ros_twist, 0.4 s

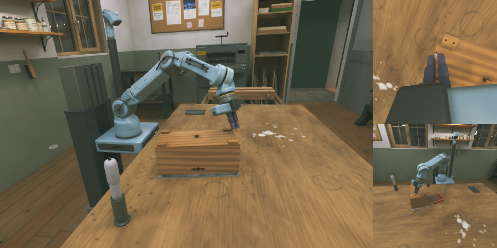R 687 -337 187, 29 -36 -89, -77 -64 1, 6. Base. Camera 661 -1092 479, -20 91 -35, 98 19 -5

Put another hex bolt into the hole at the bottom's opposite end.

twist: {linear: {x: 0.002, y: -0.004, z: -0.009}, angular: {x: -0.01, y: -0.01, z: 0.00}}
gripper: {position: 0.000}
cmd_vel: {linear: {x: 0.000, y: 0.000}, angular: {z: 0.000}}
